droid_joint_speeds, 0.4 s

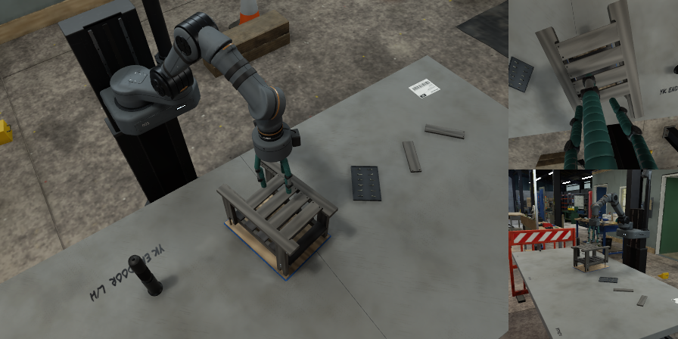R joints -40 25 32 90 -17 63 -38, 588 208 265, 8 2 -100, 59 -81 3, 72. Torso joints 810. Base. Camera 1176 -147 1242, -54 26 -80, 53 84 -8

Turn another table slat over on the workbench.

[0.00, 0.00, 0.00, 0.00, 0.00, 0.00, 0.00, 0.43, 0.000, 0.000, 0.099, 0.000]
